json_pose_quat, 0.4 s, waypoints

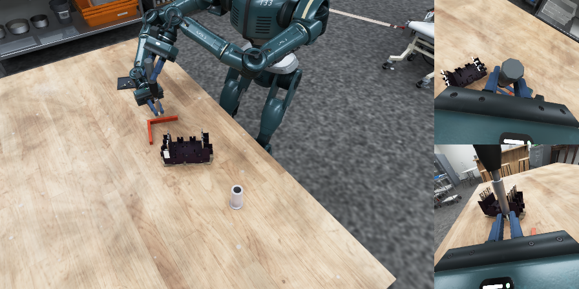R 556 -129 878, 38 90 -20, 92 -39 0, 14. L 568 -121 1058, 71 -1 -70, -1 -100 1, 29. Base. Camera 1113 580 1654, -53 -40 -75, -60 80 0
{"right": {"position": [0.556, -0.129, 0.878], "rotation": [0.349, -0.645, -0.429, -0.527], "gripper": 0.014}, "left": {"position": [0.568, -0.121, 1.058], "rotation": [0.006, 0.922, -0.003, 0.386], "gripper": 0.029}, "base": [0.000, 0.000, 0.000]}

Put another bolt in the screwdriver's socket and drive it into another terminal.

{"right": {"gripper": 0.022}, "left": {"position": [0.567, -0.121, 1.057], "rotation": [0.005, 0.924, -0.004, 0.382], "gripper": 0.000}}
